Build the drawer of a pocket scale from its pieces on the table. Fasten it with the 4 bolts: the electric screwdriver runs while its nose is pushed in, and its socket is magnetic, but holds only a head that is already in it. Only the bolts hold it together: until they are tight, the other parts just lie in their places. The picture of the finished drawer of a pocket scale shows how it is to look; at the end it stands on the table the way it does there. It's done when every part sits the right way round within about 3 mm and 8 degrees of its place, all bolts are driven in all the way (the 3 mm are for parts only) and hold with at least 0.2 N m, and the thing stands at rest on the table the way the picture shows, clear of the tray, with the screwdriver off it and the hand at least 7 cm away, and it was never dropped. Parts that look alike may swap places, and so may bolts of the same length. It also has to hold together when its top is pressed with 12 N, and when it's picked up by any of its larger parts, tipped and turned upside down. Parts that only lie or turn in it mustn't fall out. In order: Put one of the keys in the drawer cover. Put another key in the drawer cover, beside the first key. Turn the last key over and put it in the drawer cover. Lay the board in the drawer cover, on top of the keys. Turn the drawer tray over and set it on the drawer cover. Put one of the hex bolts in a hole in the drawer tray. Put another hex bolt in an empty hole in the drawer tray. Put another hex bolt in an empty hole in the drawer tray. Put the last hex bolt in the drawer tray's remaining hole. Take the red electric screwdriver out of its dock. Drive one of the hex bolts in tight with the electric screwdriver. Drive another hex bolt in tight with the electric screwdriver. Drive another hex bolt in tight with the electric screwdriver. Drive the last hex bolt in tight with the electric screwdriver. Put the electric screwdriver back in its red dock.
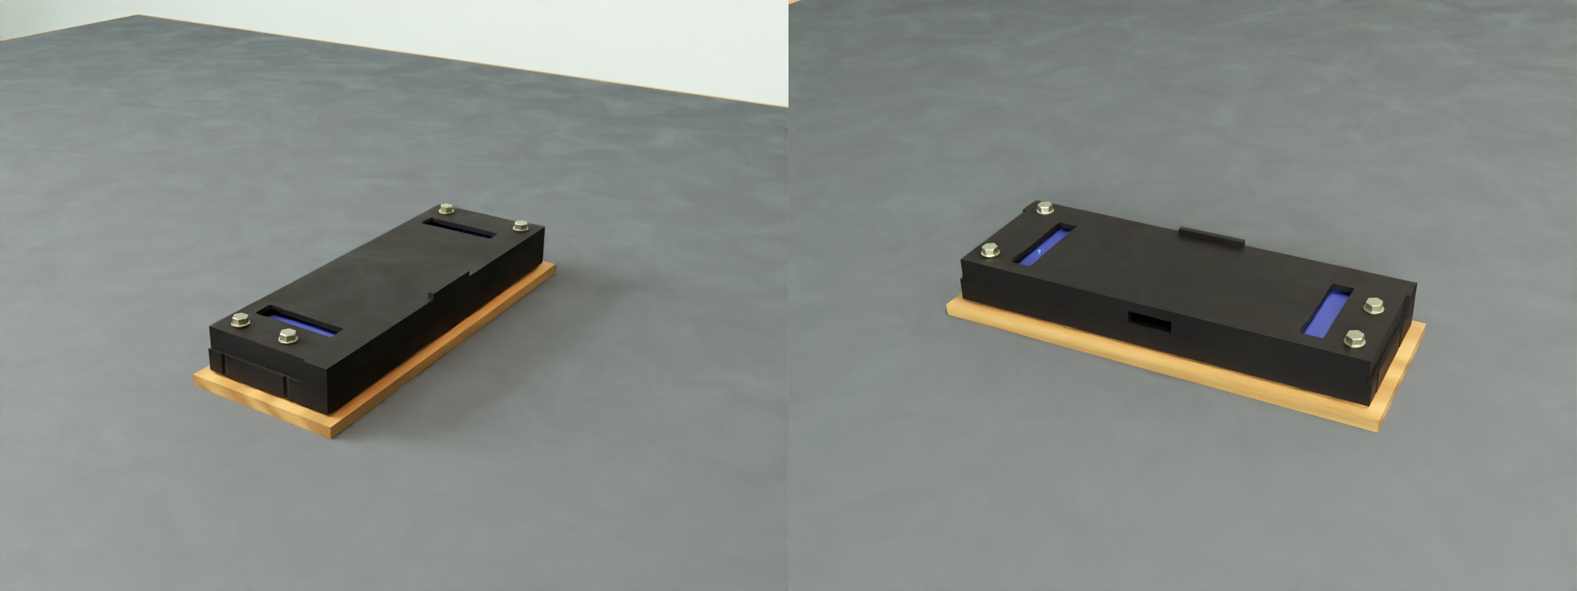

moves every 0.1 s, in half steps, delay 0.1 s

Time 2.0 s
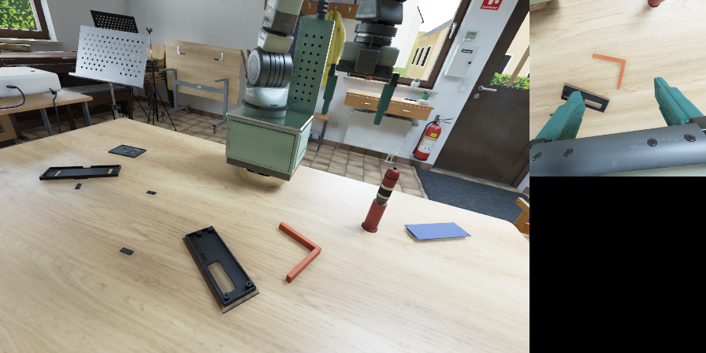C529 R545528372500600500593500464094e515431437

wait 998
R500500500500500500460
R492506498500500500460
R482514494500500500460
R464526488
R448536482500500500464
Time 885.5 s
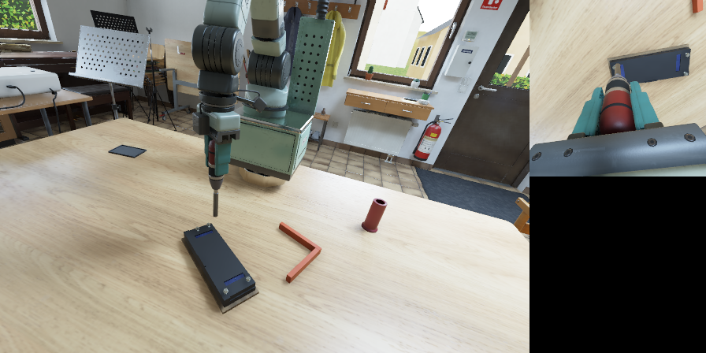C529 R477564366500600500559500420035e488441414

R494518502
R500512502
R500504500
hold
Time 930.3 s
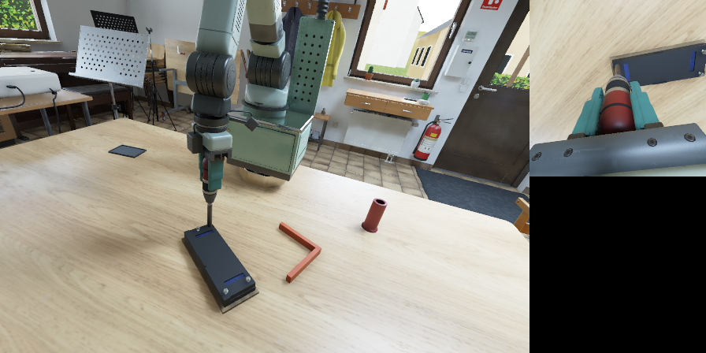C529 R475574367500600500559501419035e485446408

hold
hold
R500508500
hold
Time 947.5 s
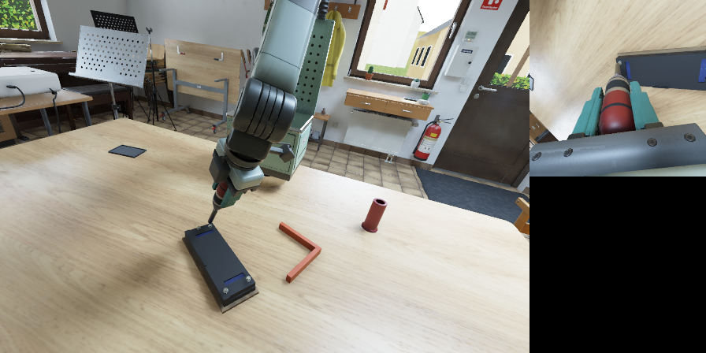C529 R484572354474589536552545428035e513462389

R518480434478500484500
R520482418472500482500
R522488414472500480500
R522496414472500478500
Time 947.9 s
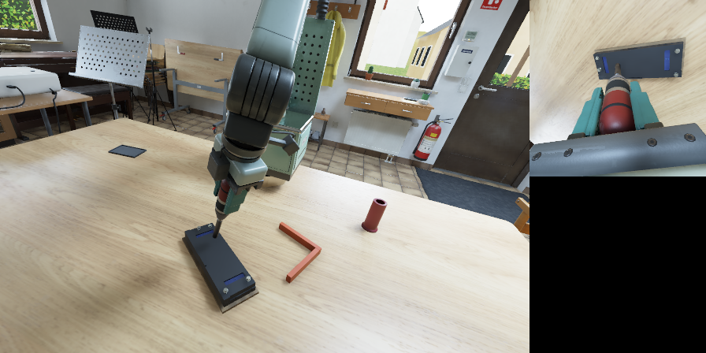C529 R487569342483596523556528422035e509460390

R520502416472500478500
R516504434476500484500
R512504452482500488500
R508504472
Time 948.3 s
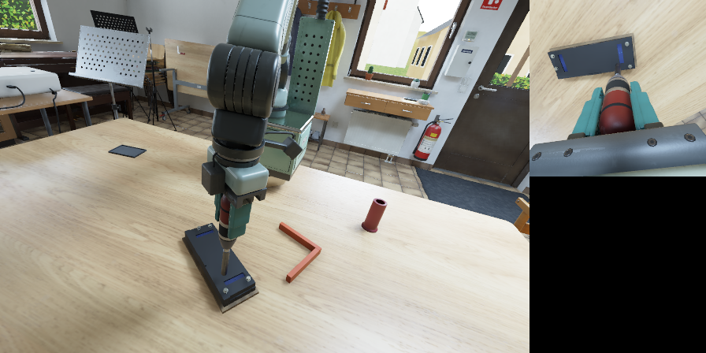C529 R491569326497600505559505419035e503463388

hold
hold
hold
hold
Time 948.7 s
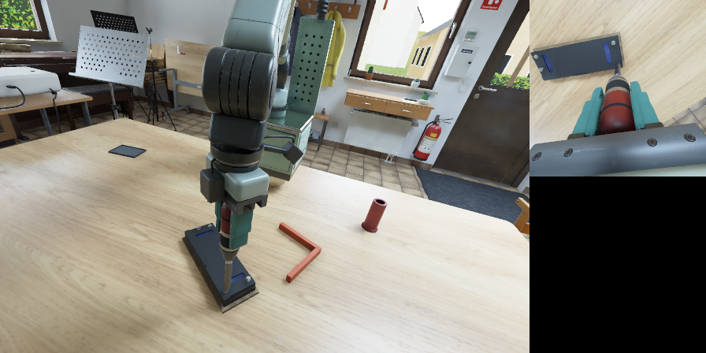C529 R492570322500600501559501419035e502464387

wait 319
R500498500498502500500
R498504500
R496508498498502500500
R496512498
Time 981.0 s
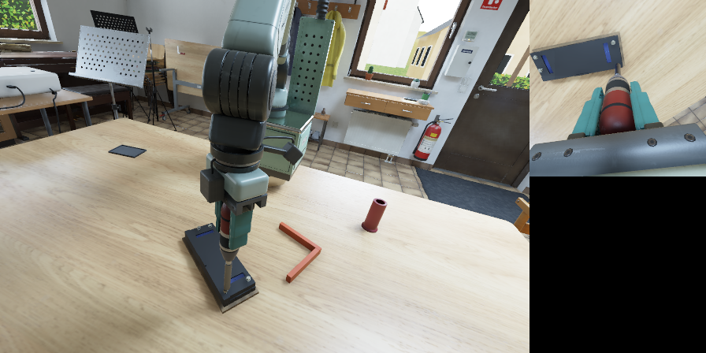C529 R492570322500600500558500418035e502463387

R500512500
R500514500
hold
hold
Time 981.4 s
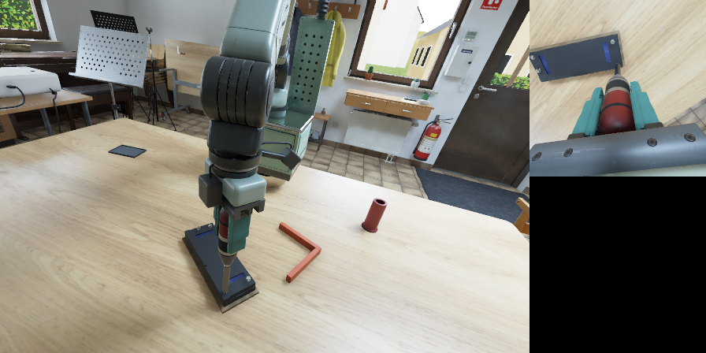C529 R491572322500600500558500418035e502465387

hold
R504508500498500498500
R502510500
hold
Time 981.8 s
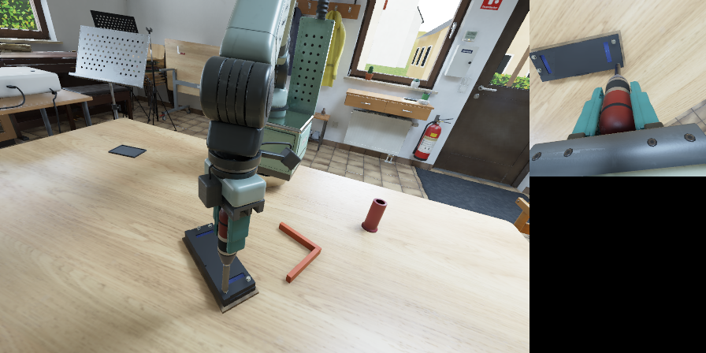C529 R491572322500600500557500418035e502465386

hold
R502506500
R502508500
hold
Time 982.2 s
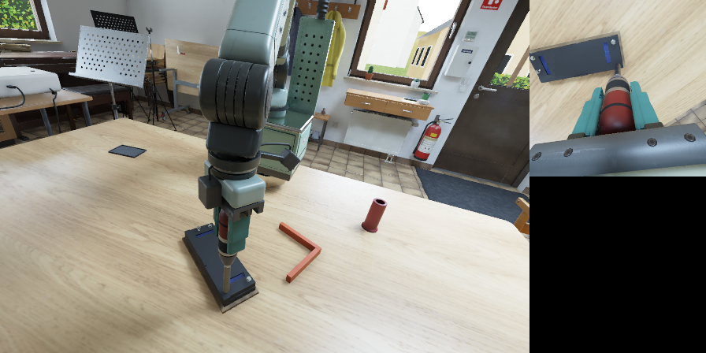C529 R491573322500600500557500418035e501465386

R502508500
R502508500
R502510500
hold
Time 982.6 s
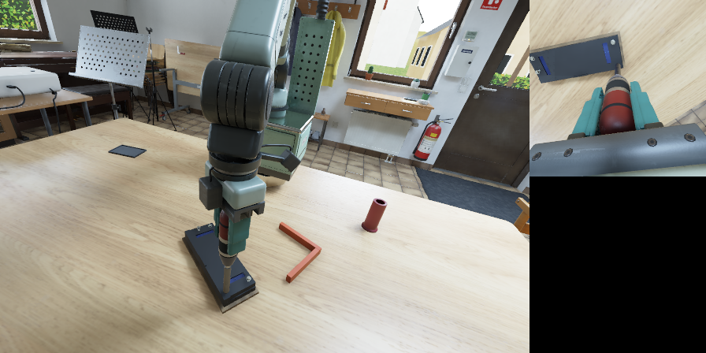C529 R491573322500600500557500418035e501465386

hold
R500508500
hold
R500510500
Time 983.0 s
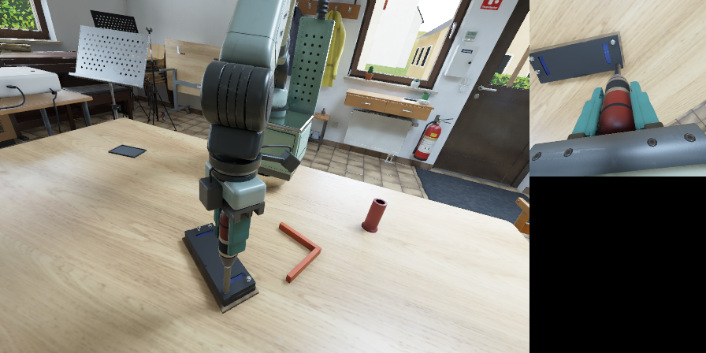C529 R491573322500600500557500418035e501465386

hold
hold
hold
R502510500
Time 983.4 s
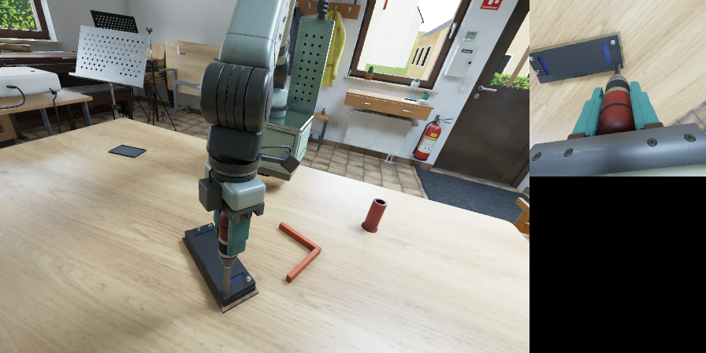C529 R491574322500600500557500418035e501465386

hold
hold
hold
hold
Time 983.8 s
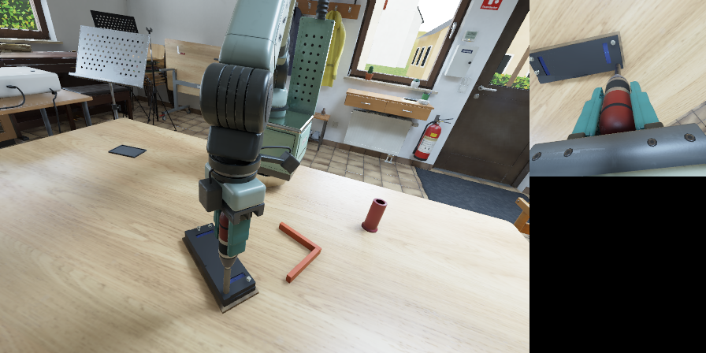C529 R491574322500600500557500418035e501466386

R500510500
hold
hold
hold
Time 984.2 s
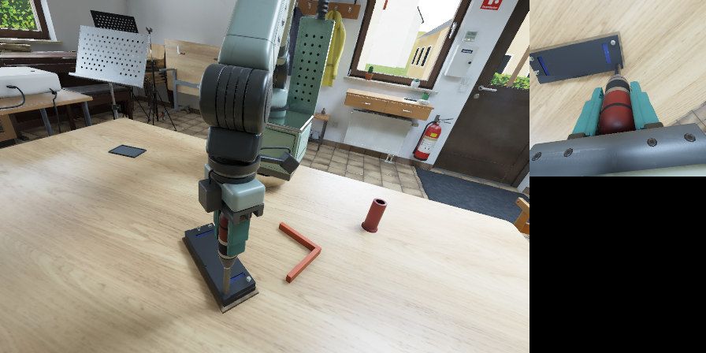C529 R491574322500600500557500418035e501466386

hold
R502510500
hold
hold
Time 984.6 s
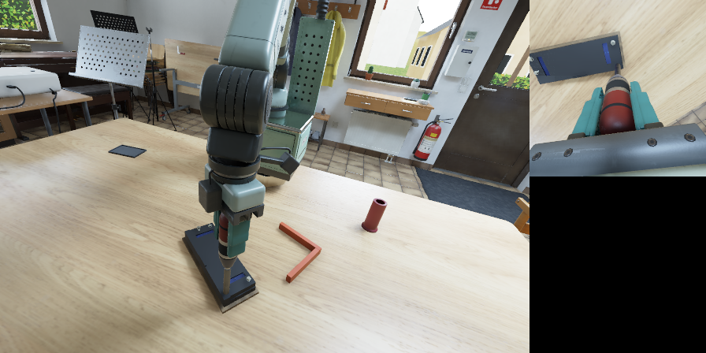C529 R491574322500600500557500418035e501466386

hold
R500510500
hold
hold
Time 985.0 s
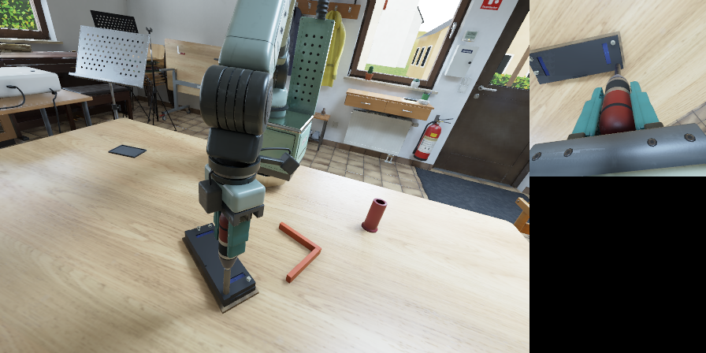C529 R491574322500600500557500418035e501466386

R502510500
hold
hold
hold
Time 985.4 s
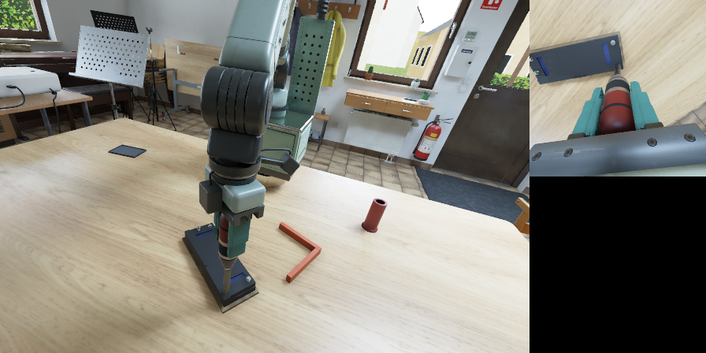C529 R491575322500600500557500418035e501466386

R500510500
hold
hold
hold
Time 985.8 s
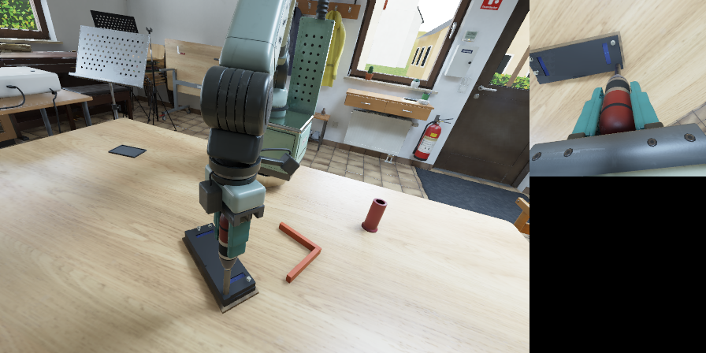C529 R491575322500600500557500418035e501466386

hold
hold
hold
hold
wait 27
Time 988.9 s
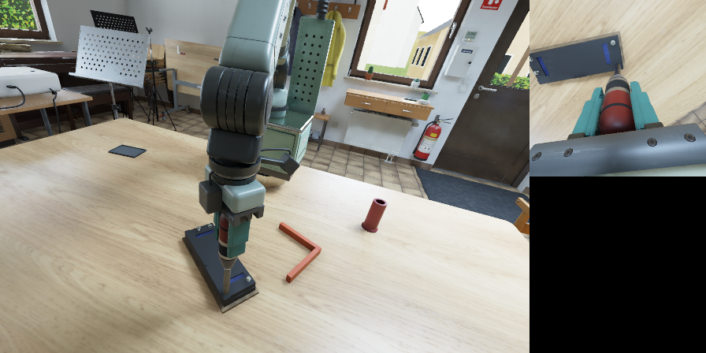C529 R491575322500600500557500418035e501466386

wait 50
R500506502498500498500
R496500506494500496500
R490498514488500490500
R484500524478500484500
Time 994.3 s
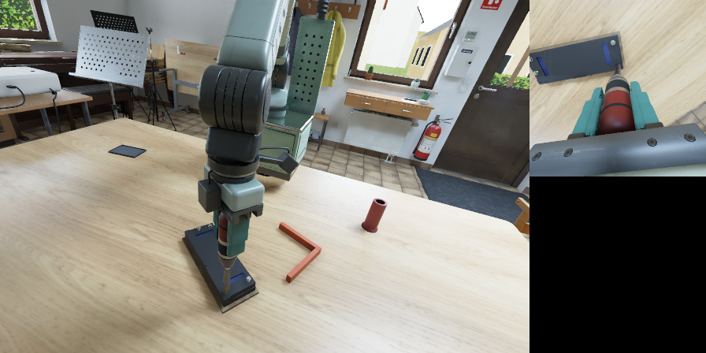C529 R491574322501600498558498418035e500465386

R478504532472500480500
R478506534470500478500
R476512534472500478500
R478514534472500478500
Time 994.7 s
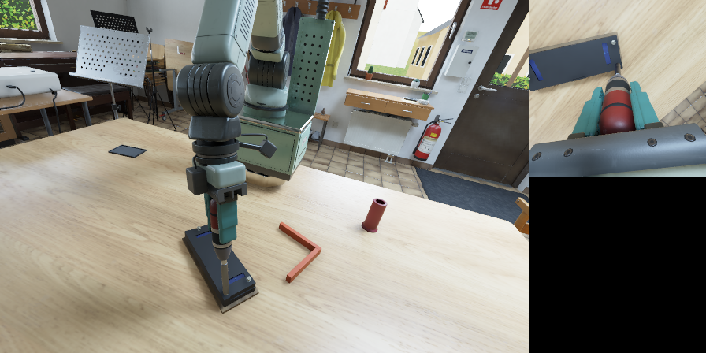C529 R487574328514597480556475421035e486457395

R480516530476500480500
R484514526480500484500
R490506516490500490500
R494496510496500496500
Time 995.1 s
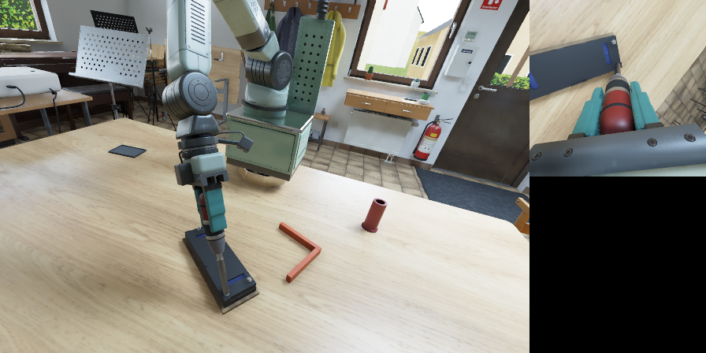C529 R483577334527588460550452428035e459460406

R500484502502498500500
R502470494506500504500
R502466496510500506500
R494474512510500508500
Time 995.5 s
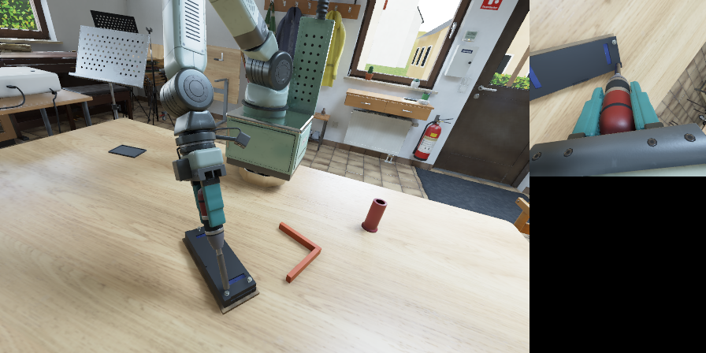C529 R482574335528588461550452428035e460458407

R482482534514500512500
R470482554520500516500
R466482566526500518500
R464484574528500520500
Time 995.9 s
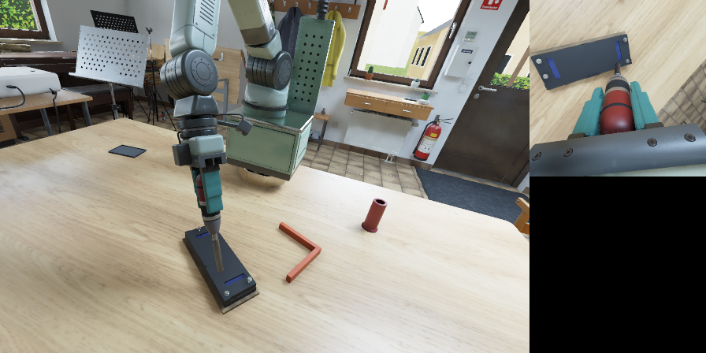C529 R479570341520594471554465424035e472451408

R464490576528500522500
R464498574528500522500
R468504562526500518500
R478504546518500512500
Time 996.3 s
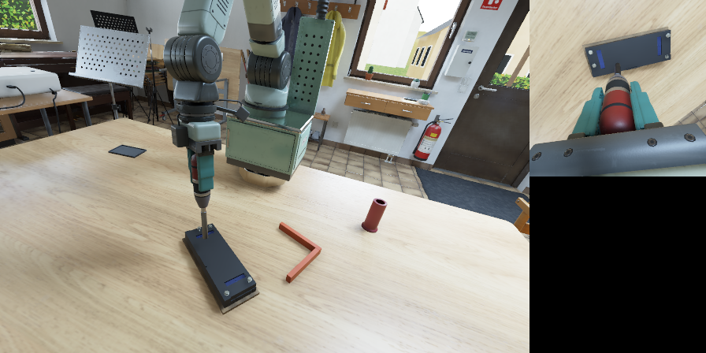C529 R472568356506599490557488419035e484445409

R486502528510500508500
hold
hold
R498498500502500500500
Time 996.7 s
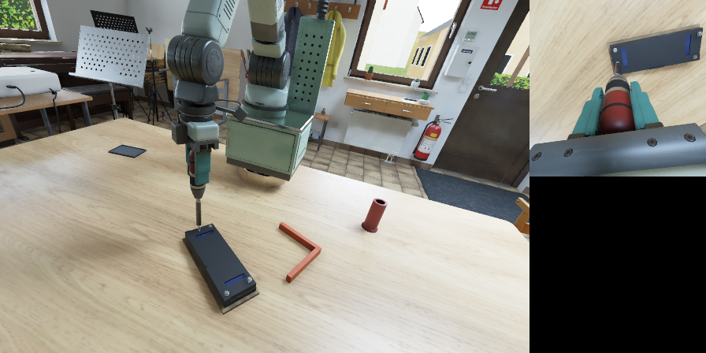C529 R469569363500600499558499418035e488445409

hold
R500498500
hold
hold
hold
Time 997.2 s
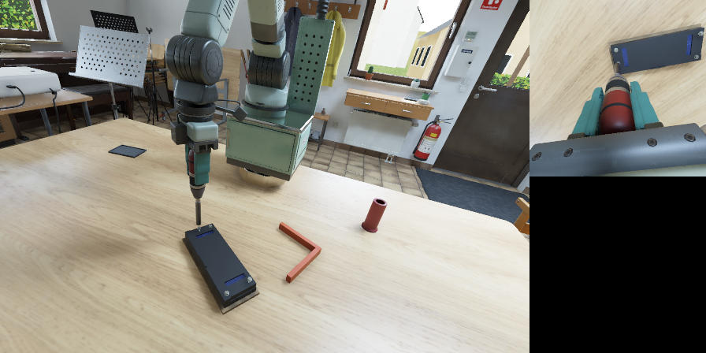C529 R469569363500600500558500418035e488445408

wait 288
R502502500
R504506498
R504510498
R502510498
R500510500
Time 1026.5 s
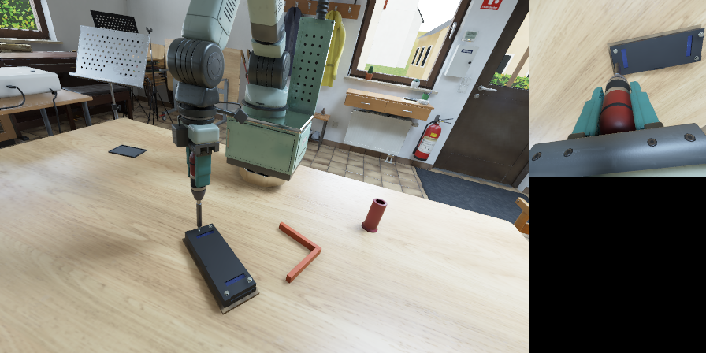C529 R469570363500600500558500418035e488446407

R500510500
R500510500
hold
hold
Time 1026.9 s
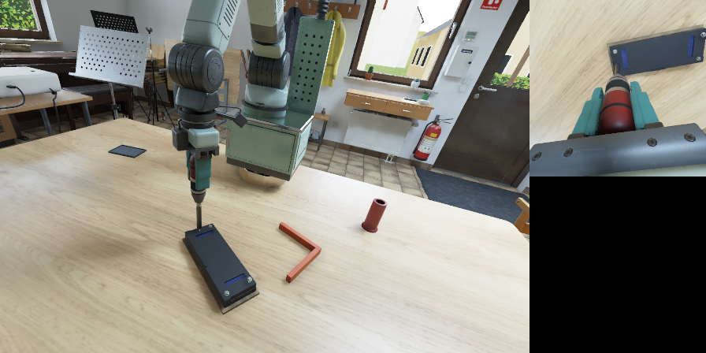C529 R469572363500600500558500418035e487447406

R502506500
hold
R500506500
R500506500
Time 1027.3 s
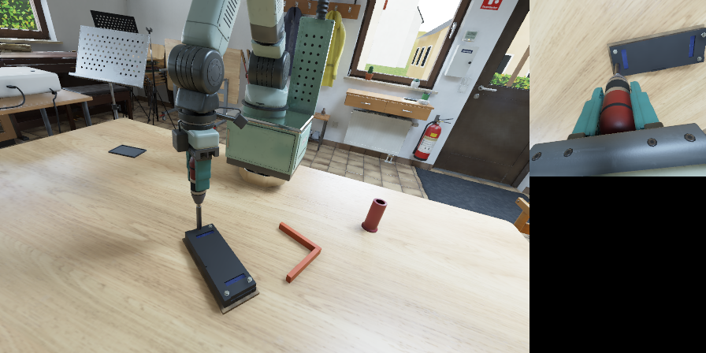C529 R469572363500600500558500418035e487447406

R500506500
R502506500
R502508500
hold
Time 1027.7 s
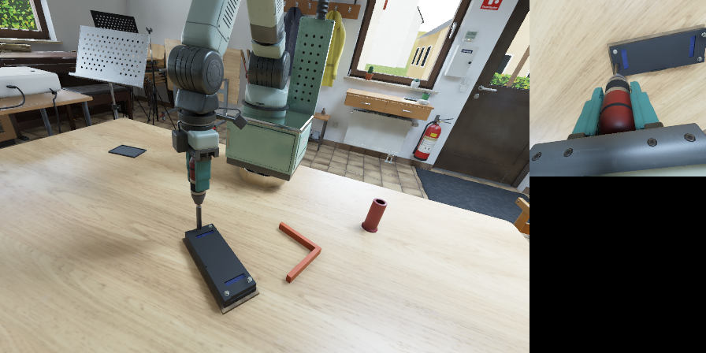C529 R469573362500600500558500418035e487447406

hold
R500506500
R500508500
hold
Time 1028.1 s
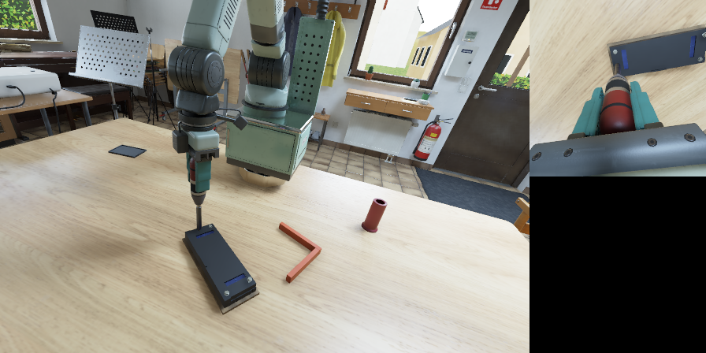C529 R469573362500600500558500418035e487447405

hold
R502508500
hold
hold
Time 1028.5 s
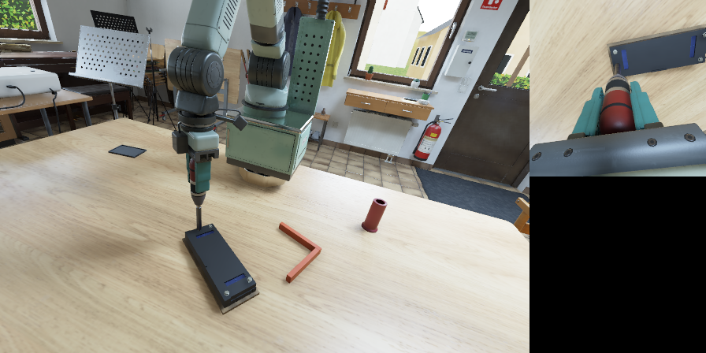C529 R469573362500600500558500418035e487448405

hold
R500508502498500500500
hold
hold
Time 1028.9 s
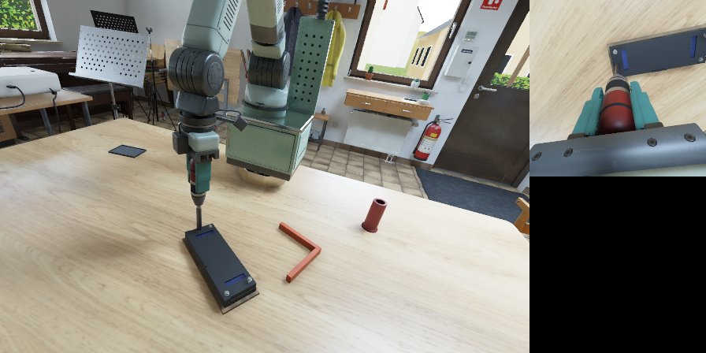C529 R469573363500600500558500418035e487448405

R500508500
hold
hold
hold
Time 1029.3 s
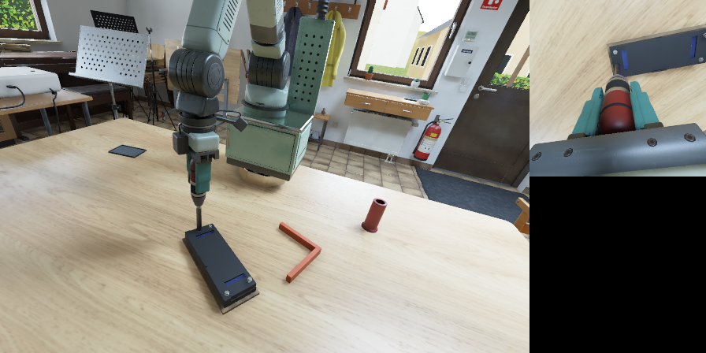C529 R469574363500600500558500418035e487448405

R500508500
hold
hold
R500508500
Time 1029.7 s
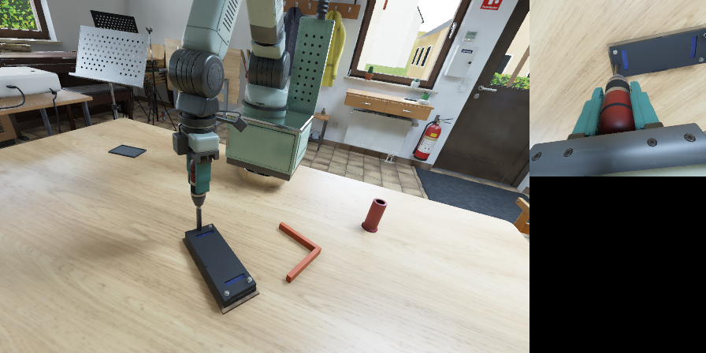C529 R469574363500600500558500418035e487448405

hold
hold
hold
R500508500
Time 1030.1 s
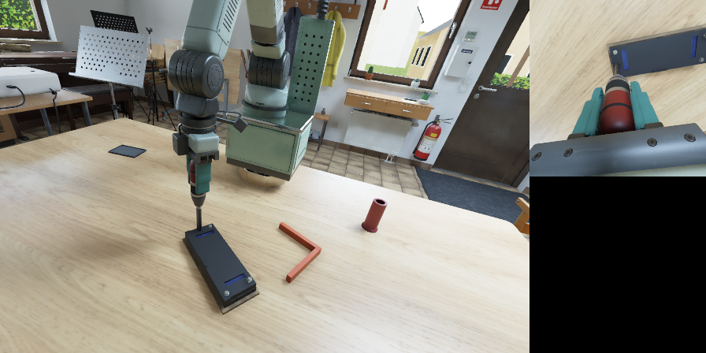C529 R469574363500600500558500418035e487448405

hold
hold
hold
R500508500
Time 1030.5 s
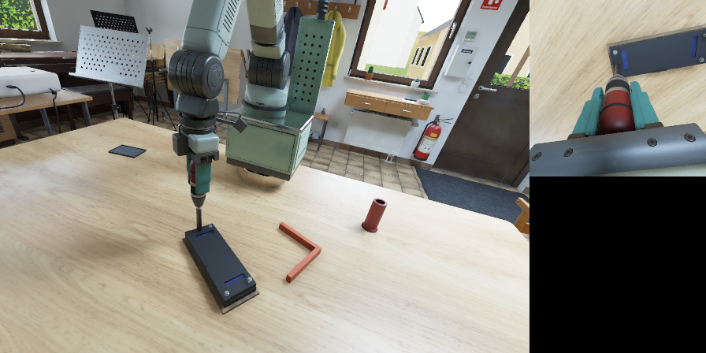C529 R469574363500600500558500418035e487448405

hold
hold
hold
R500508500
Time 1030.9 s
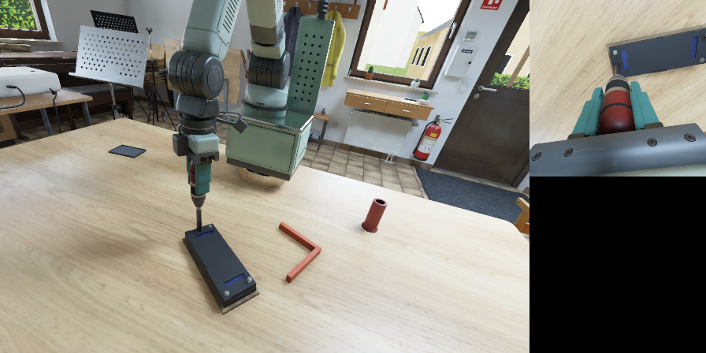C529 R469574363500600500558500418035e487448404

hold
hold
hold
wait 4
Re516506490
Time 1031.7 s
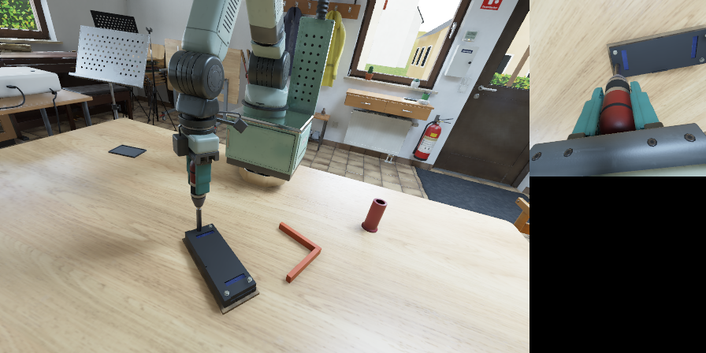C529 R469574363500600500558500418035e487448404

hold
hold
hold
hold
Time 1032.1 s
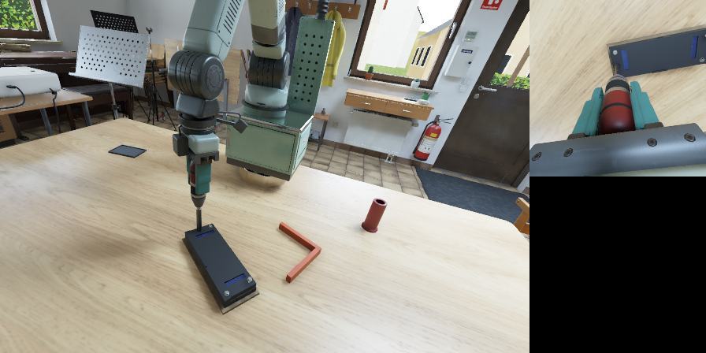C529 R469574363500600500558500418035e489448404

hold
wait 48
R502504500500500502500
R504498496504500504500
R508496488510500508500
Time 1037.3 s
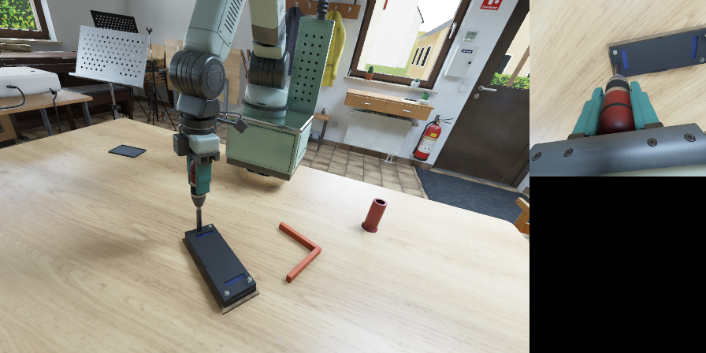C529 R469574362499600500558501419035e490448404

R516500480520500514500
R520504472526500518500
R524506468530500522500
R524510466530500522500
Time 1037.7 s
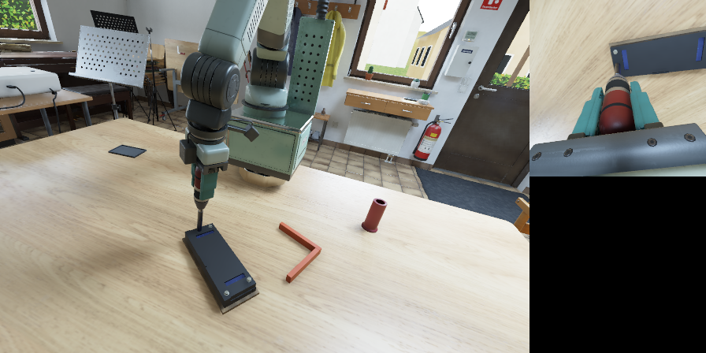C529 R473574358489598516557519420035e500453397

R524512466530500524500
R520512470526500520500
R516512478520498516500
R510506484514500512500
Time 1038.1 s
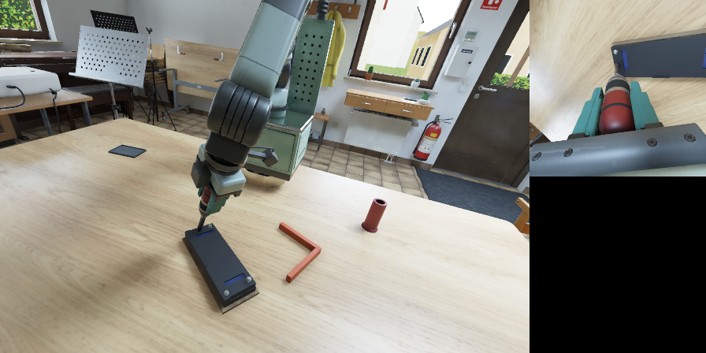C529 R477576351474590535552544427035e511465386

R506496490508500506500
R502484496500500500500
R498474504494498496500
R500470504490500494500
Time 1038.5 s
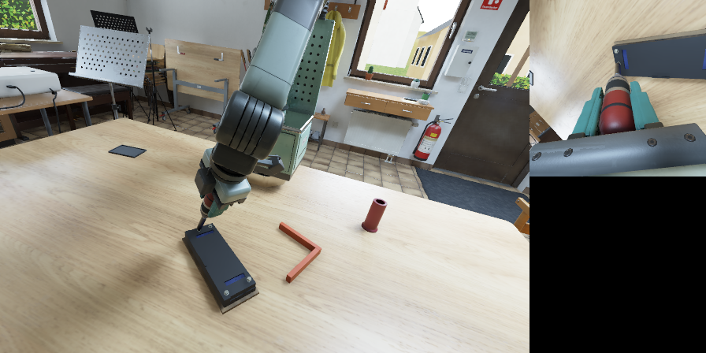C529 R478575350472588539551548429035e514470384

R510476494490500494500
R526482478488500492500
R544482464484500486500
R556480452476500482500
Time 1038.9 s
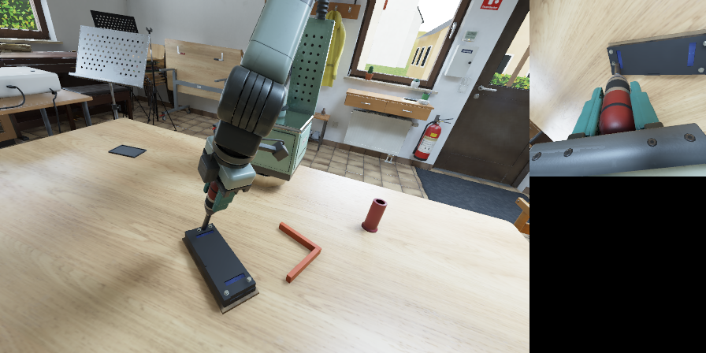C529 R482570347476592531553539425035e513464388

R566482444472500480500
R568488442470500478500
R566496442470500478500
R558500448472500480500
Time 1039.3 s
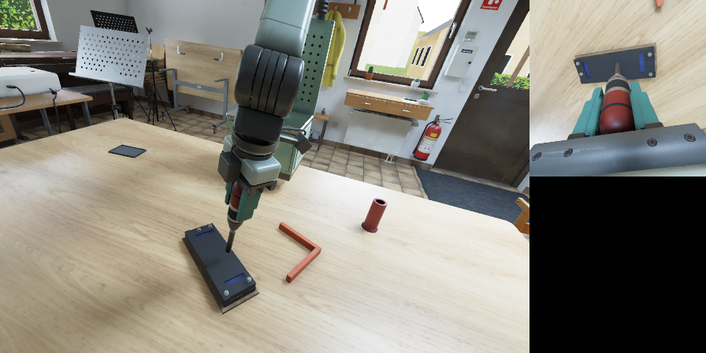C529 R495568336491599512557515420035e512459391

R540502464480500486500
R524502478488500492500
hold
hold
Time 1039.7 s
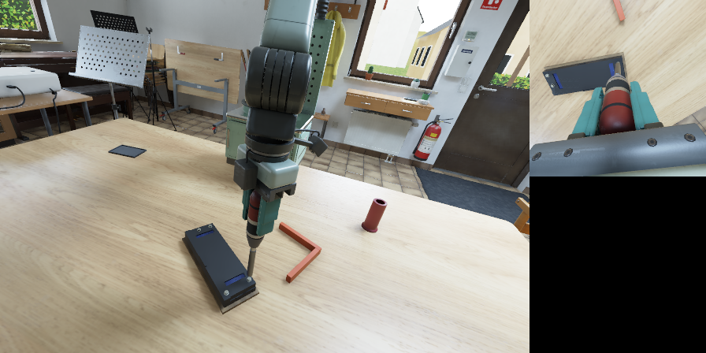C529 R502569329499600500558500419035e510458392

hold
hold
R500498500
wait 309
R500498500500500498500
R498504500
R498508500
